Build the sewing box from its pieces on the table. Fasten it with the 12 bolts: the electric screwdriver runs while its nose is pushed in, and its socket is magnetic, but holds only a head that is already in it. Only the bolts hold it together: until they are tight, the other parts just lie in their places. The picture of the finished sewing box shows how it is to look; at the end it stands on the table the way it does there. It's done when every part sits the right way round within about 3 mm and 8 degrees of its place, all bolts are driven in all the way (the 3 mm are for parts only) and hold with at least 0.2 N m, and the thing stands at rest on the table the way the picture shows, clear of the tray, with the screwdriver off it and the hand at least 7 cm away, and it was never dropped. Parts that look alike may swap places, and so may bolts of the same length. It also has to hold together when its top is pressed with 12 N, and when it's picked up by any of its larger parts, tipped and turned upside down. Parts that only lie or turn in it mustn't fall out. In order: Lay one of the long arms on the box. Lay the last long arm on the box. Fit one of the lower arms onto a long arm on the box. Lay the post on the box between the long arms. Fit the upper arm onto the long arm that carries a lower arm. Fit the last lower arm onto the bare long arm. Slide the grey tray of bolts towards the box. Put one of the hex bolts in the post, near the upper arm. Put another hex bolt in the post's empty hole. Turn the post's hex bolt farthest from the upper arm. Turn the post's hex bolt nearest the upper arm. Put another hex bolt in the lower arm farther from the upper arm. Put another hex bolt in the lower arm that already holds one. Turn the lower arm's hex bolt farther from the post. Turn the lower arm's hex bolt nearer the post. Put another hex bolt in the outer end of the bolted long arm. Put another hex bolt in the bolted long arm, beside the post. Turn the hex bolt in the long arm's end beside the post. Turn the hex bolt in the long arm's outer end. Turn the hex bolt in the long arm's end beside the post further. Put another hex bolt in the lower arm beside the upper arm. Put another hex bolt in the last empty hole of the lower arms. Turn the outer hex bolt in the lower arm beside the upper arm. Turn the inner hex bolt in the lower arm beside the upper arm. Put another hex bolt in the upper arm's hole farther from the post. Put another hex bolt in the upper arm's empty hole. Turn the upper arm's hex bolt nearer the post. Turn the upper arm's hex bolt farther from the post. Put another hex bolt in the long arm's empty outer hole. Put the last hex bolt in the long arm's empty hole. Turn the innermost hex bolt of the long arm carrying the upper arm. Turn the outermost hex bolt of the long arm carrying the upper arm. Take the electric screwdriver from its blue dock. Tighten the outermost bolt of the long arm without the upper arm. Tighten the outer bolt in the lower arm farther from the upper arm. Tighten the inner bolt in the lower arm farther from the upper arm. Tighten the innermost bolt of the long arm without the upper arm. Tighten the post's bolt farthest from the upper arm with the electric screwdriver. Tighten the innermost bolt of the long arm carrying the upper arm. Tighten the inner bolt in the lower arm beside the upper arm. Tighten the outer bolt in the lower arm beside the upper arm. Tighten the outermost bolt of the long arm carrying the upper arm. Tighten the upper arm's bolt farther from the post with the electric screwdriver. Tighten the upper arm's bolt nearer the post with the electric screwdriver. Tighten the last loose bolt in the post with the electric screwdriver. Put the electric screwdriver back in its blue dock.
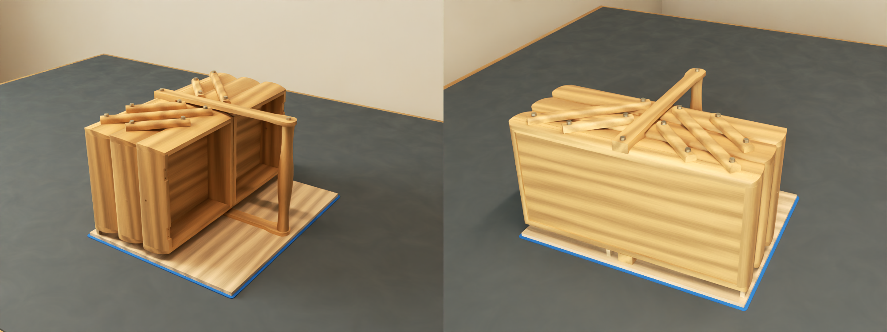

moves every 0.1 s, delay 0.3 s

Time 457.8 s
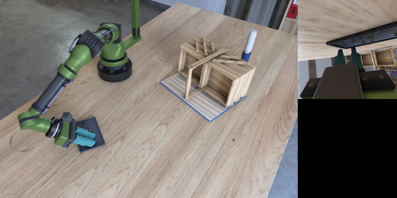C544 R451687391578562512484500599029e453609429

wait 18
R500500500500500500480
hold
hold
R500501500
hold
hold
R499501500
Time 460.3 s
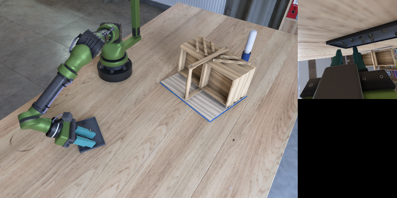C544 R451687391578561512484500599022e453609429

R499503500
R500504500
R500504500
R500503500
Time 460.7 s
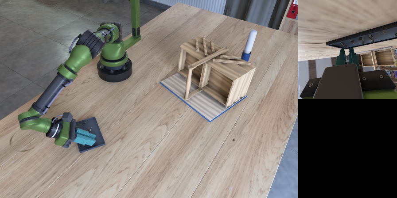C544 R451687391578562512484500599012e453609429

R500502499
R500502499
hold
hold
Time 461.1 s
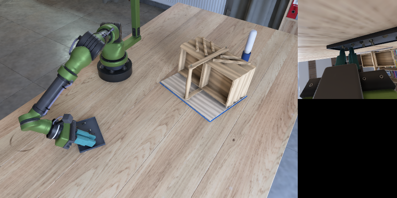C544 R451689391578562512484500599012e453610429

R500501501500500500488
hold
hold
hold
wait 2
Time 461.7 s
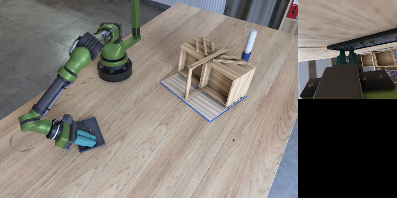C544 R451689391578561512484500599010e453611428

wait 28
R501500500
R501495500
R503488501500498501500
R506481501499494502500
R512480501498490503500
R518484501498486504500
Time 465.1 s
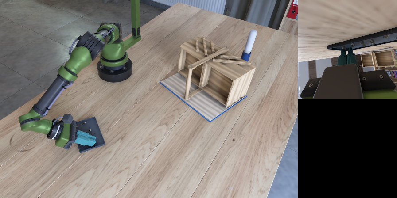C544 R451688391578561512484500599006e453610429

R521489501498483505500
R521492501497482505500
R521493501496482505500e519497502
R521494501497482505500
